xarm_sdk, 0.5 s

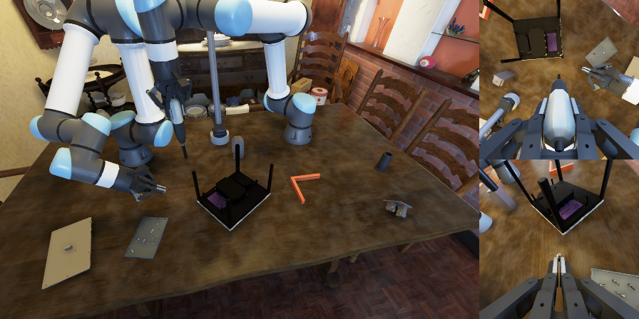R 405 -267 872, -13 72 -69, 97 -7 -25, 2. L 339 -160 1134, 0 0 -100, 50 -86 0, 32. Camera 957 -89 1446, -74 15 -66, 20 98 0
right.set_servo_cartesian([404.6, -267.2, 872.5, -159.8, -43.0, 71.7])
right.set_gripper_position(19)
left.set_servo_cartesian([338.8, -160.3, 1133.7, -179.9, 0.0, 30.1])
left.set_gripper_position(322)

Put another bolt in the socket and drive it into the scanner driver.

right.set_servo_cartesian([383.1, -247.0, 891.3, -154.5, -61.1, 79.4])
right.set_gripper_position(0)
left.set_servo_cartesian([340.8, -199.3, 1144.3, -180.1, 0.5, 30.2])
left.set_gripper_position(224)
